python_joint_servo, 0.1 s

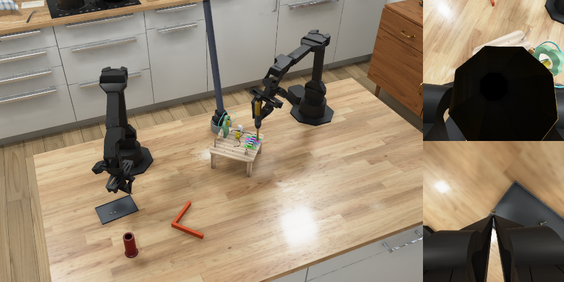R joints -20 -9 136 11 56 106, 298 -523 52, 1 17 -99, 72 -68 -11, 2. L joints 61 4 87 5 62 -10, 271 48 232, 14 -43 -89, -94 -34 2, 28. Camera 1589 -671 1310, -73 28 -63, 37 93 -1
right.servo_j([-0.357, -0.157, 2.374, 0.198, 0.984, 1.859])
right.gripper.move(0.002)
left.servo_j([1.071, 0.075, 1.525, 0.095, 1.083, -0.178])
left.gripper.move(0.028)

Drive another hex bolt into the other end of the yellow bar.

right.servo_j([-0.248, -0.188, 2.392, 0.286, 1.023, 1.801])
right.gripper.move(0.000)
left.gripper.move(0.023)
